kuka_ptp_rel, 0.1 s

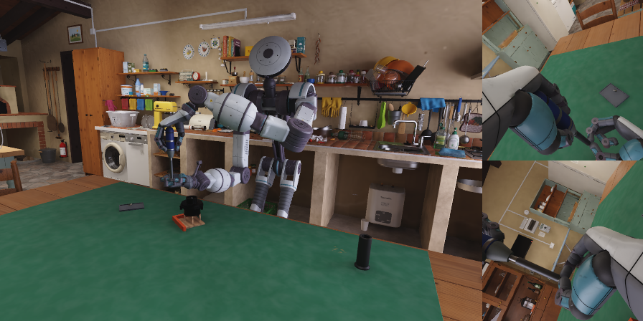R joints 21 -1 -1 104 -35 -6 132, 763 -171 175, 81 56 20, 57 -82 -3, 0, tips 25 50 133, 28 68 135, 9 55 81. L joints 94 15 -63 92 57 -75 20, 759 -178 327, 3 -2 -100, -66 75 -4, 27, tips 21 -34 153, 33 -80 155, 9 -82 154. Torso joints 482. Base. Camera 1669 665 531, -86 -46 -21, -48 88 2

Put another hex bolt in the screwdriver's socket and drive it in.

R: PTP_REL {A1 0.03, A2 0.02, A3 -0.04, A4 0.07, A5 0.00, A6 -0.07, A7 -0.01}
L: PTP_REL {A1 0.16, A2 0.16, A3 0.29, A4 -1.10, A5 3.20, A6 0.78, A7 -4.81}
L: GRIP(11.7)
